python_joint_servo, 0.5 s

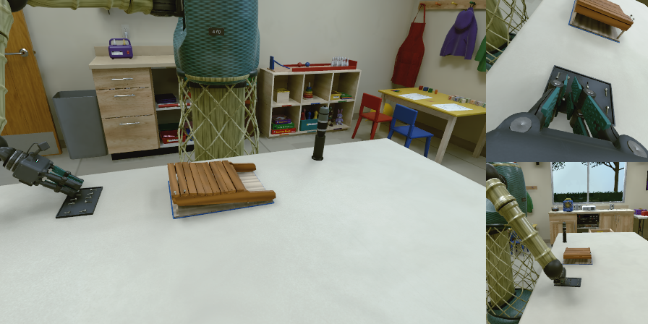R joints 96 53 26 77 2 -59 -141, 651 -447 37, -12 77 -62, 99 16 2, 12. Torso joints 785. Base. Camera 1463 4 517, -89 8 -45, 8 100 2
arm.servo_j([1.669, 0.933, 0.448, 1.349, 0.027, -1.034, -2.458])
arm.gripper.move(0.012)
torso.move(0.785)
base.move(0.000, 0.000, 0.000)

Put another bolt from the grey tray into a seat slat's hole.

arm.servo_j([1.652, 0.931, 0.459, 1.338, 0.035, -1.039, -2.469])
